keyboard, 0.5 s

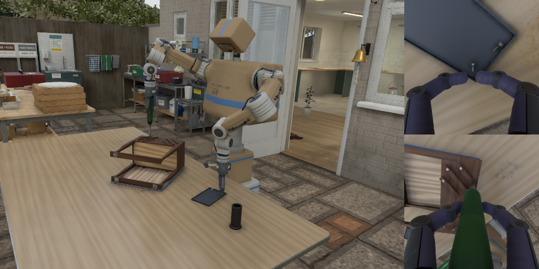R -270 359 1628, -1 100 0, 16 0 99, 23, tips 0 -19 145, 0 20 146. L 111 631 1277, 0 100 0, -4 0 100, 10, tips 0 14 130, 0 -13 130. Base. Camera 654, 1 28 96, 100 -4 0

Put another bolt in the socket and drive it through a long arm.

R> x15 L> f14 w2 i2 e8
